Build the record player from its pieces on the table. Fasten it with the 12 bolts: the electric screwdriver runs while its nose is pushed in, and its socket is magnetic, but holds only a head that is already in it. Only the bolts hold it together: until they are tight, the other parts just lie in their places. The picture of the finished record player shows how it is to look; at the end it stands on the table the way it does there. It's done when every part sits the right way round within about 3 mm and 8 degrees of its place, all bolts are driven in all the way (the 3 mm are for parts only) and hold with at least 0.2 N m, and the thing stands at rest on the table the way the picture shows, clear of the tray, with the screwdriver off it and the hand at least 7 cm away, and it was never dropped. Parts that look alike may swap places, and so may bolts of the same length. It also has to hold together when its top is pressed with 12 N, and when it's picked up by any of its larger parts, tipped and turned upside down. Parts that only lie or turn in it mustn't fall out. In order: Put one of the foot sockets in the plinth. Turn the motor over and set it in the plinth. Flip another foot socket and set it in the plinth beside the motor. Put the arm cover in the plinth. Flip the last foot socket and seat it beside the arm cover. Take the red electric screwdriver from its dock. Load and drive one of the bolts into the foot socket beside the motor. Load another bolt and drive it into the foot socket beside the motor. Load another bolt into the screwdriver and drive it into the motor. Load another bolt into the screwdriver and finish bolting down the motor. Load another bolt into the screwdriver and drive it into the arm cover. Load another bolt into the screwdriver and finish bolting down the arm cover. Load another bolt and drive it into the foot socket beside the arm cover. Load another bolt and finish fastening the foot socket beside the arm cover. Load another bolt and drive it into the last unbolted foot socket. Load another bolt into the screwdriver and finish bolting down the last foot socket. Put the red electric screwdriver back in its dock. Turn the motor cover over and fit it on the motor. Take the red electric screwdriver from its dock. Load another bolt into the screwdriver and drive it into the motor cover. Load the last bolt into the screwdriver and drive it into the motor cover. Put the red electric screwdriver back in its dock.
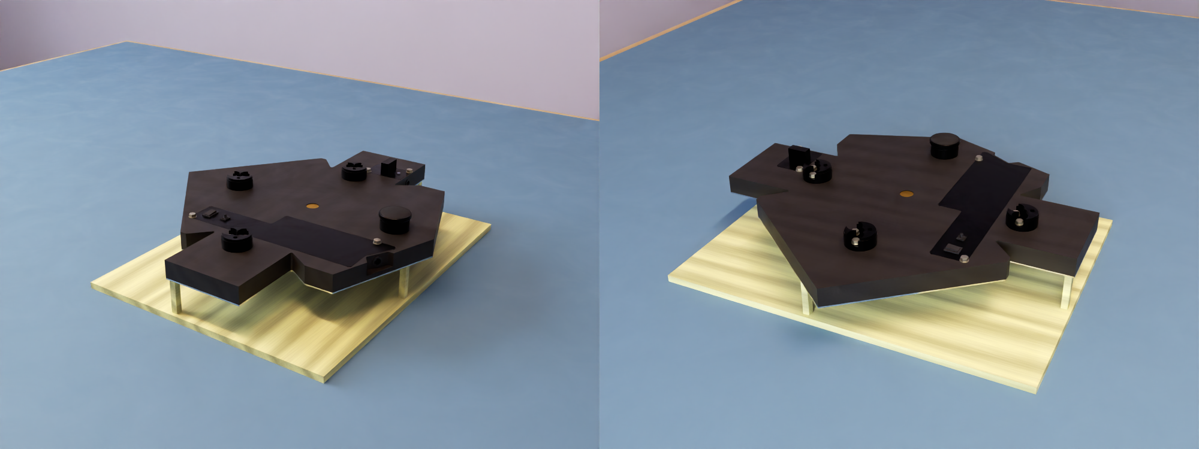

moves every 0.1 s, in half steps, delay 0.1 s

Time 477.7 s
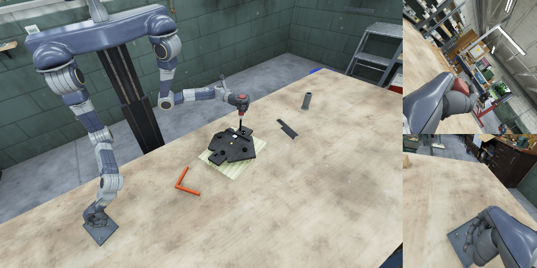C543 R369692331505592461400505499000t518539606i519551608m507545563r490543556l478542551e357647421 L525633430487491401401504512000t537435602i519466573m505467572r491471567l479472566e428643480

R524474523483468492500 L453478430501522518500m500489483l499489482
R524472523485468492500 L448486425501524520500
R522472523485470492500 L446490419501524522500
R522476523485472492500 L445492417501524522500
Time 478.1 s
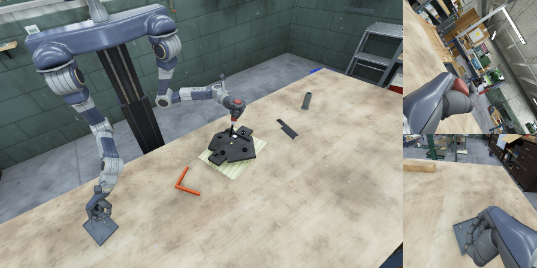C543 R374685336520586453404509475000t517539606i519551608m507545563r490543556l478542551e353645435 L514629413472487405405489530000t537435602i519466573m505467572r491471567l479471566e427643485

R528482526485474494500 L444494419503524520500
R533488530487476494500 L444494421503524520500
R537492531489480494500 L446494423501524520500
R541496532491484495500 L446494423501524520500
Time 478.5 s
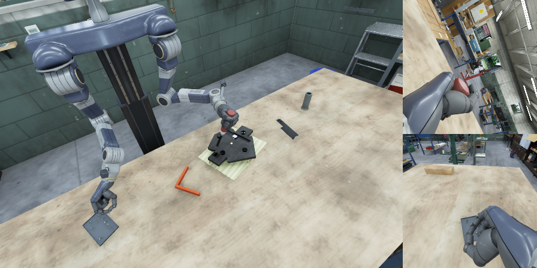C543 R382682341533580450410510457000t517539606i519551608m507545563r490543556l478542551e349641446 L501628395457481412415475547000t537435602i519466573m505467572r491471567l479471566e431643486

R543500534492486497500 L444492423503524522500
R543500532491486495500 L444490421503524522500
R541498532493486495500 L446492419501524520500
R543498534493486497500 L443494417501524520500
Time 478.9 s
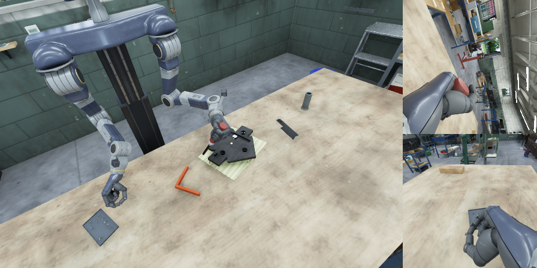C543 R392682348541576449416509447000t517539606i519551608m507545563r490543556l478542551e345639449 L489626377445473421431462561000t537435602i519466573m505467572r491471567l479471566e439645483

R543500534493486497500 L442498420503524520500
R541502534493486495500 L440498420503524520500
R542504536493486495500 L444494419501524522500
R542502536492486497500 L448490423501522520500
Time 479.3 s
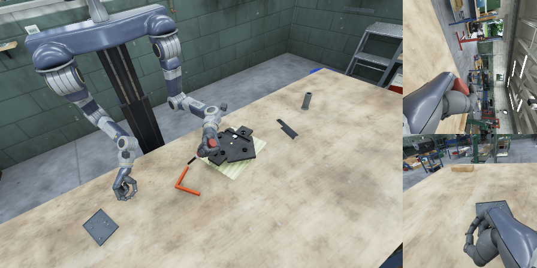C543 R402682356548572450422509438000t517539606i519551608m507545563r490543556l478542551e342638451 L476625359436463432451452573000t537435602i519466573m505467572r491471567l479471566e448647474

R543500534492486497500t501503498 L458492431503520518500
R543498534493486495500 L468494448502516514500
R541500534493486495500 L477494467501510508500
R539500535493486497500 L488496486503504504500r498486487
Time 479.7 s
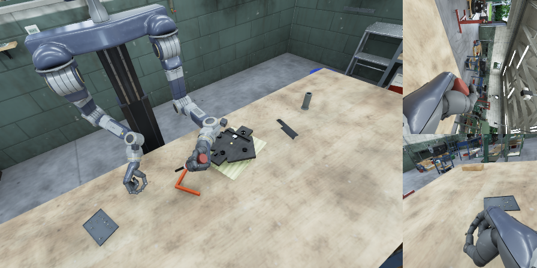C543 R412682363555568452429507430000t518538606i519551608m507545563r490543556l478542551e339637450 L468624347433456440465447578000t537435602i519466573m505467572r491471567l479471566e454646466

R543498534493486497500 L493496497502502502500
R545498534493486497500 Lt496493496
R543500532492486497500
R543500532491486495500
